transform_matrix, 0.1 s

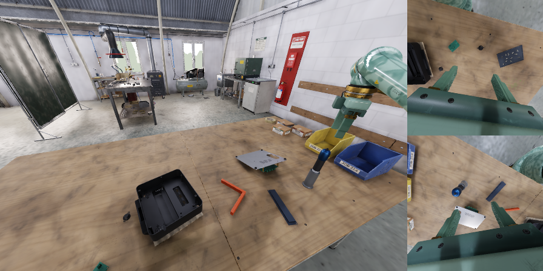R 428 -633 350, 1 0 -100, -61 79 0, 72. L 420 361 291, 0 0 -100, 0 100 0, 78. Base. Head -19 30. Camera 177 -29 577, 82 -29 -50, -33 -94 0
right matrix: -0.792 -0.611 0.005 0.428 -0.611 0.792 0.002 -0.633 -0.005 -0.002 -1.000 0.350; gripper: 0.072
left matrix: -1.000 -0.003 -0.003 0.420 -0.003 1.000 -0.003 0.361 0.003 -0.003 -1.000 0.291; gripper: 0.078
base: 0.000 0.000 0.000
head: -0.338 0.520

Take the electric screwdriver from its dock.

right matrix: -0.791 -0.611 0.005 0.428 -0.611 0.791 0.003 -0.633 -0.006 -0.001 -1.000 0.350
left matrix: -1.000 -0.003 -0.003 0.420 -0.003 1.000 -0.002 0.360 0.003 -0.002 -1.000 0.291
base: 0.001 -0.042 0.000
